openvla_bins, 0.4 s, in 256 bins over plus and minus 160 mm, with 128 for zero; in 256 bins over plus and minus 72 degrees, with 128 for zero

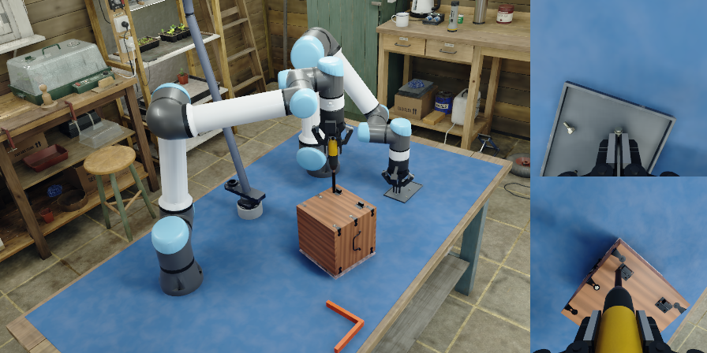R 220 -92 1595, 10 84 54, 97 4 -24, 29. L 527 47 1969, 9 83 54, -91 -15 38, 2. Camera 1183, -10 -84 -54

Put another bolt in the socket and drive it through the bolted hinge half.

128 114 117 128 128 128 58 116 97 94 127 131 148 0
